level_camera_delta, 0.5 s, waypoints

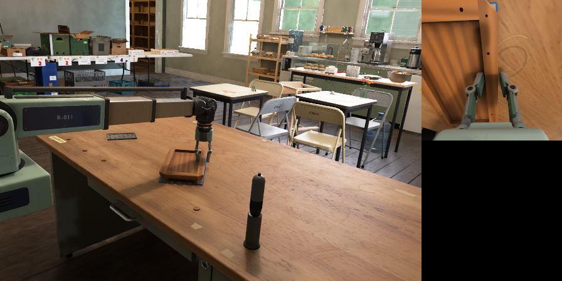R -2 536 1408, 0 100 0, 100 0 -4, 34. Base. Camera 578, 2 31 95, 100 -6 0

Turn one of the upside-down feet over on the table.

R500491500500500500502
